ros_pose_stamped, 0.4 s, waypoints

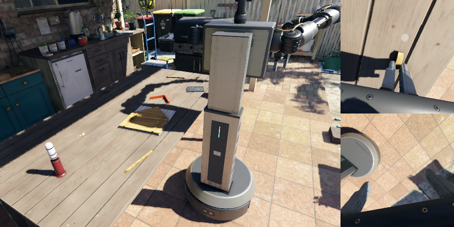R 469 -251 237, 0 0 -100, 87 -50 0, 110. L 610 287 20, 0 0 -100, 11 -99 0, 10. Base. Camera -1214 -231 767, 75 41 -51, 46 -89 -4
right_pose: {position: {x: 0.4693, y: -0.2508, z: 0.2372}, orientation: {x: -0.866, y: -0.500, z: 0.001, w: 0.000}}
right_gripper: {position: 0.1100}
left_pose: {position: {x: 0.6095, y: 0.2869, z: 0.0201}, orientation: {x: -0.998, y: -0.055, z: 0.002, w: 0.001}}
left_gripper: {position: 0.0097}
base: {forward: 0.0000, left: 0.0000, turn_left: 0.000}

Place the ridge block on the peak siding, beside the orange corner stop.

right_pose: {position: {x: 0.4693, y: -0.2509, z: 0.2372}, orientation: {x: -0.866, y: -0.500, z: 0.001, w: 0.000}}
left_pose: {position: {x: 0.5686, y: 0.2907, z: 0.1734}, orientation: {x: -0.998, y: -0.055, z: 0.001, w: 0.001}}
left_gripper: {position: 0.0000}
